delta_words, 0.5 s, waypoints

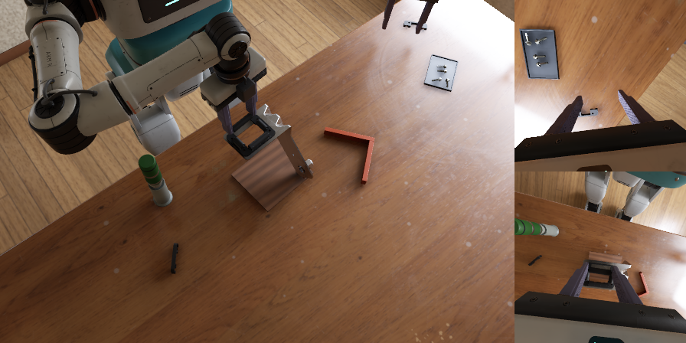R -41 847 568, 4 100 4, 73 -5 68, 57. L 421 1024 1009, 0 100 1, -98 0 19, 86. Base. Camera 1828, 0 89 46, 100 0 0

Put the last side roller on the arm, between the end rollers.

R right 4 down 8 away 4 tipaway 0 close 4 L right 0 tipaway 0 B500500500
